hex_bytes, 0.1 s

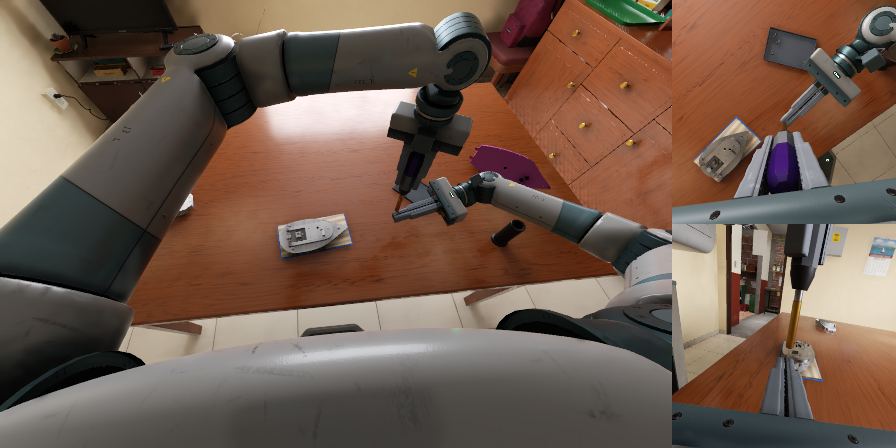R 172 573 357, -95 18 -25, -25 0 97, 2. L 162 422 360, 1 100 1, 92 -1 -40, 29. Base. Camera 677, 0 86 50, 100 0 0

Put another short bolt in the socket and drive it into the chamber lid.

800800800800800800FFF800800800800800800D9F800800800
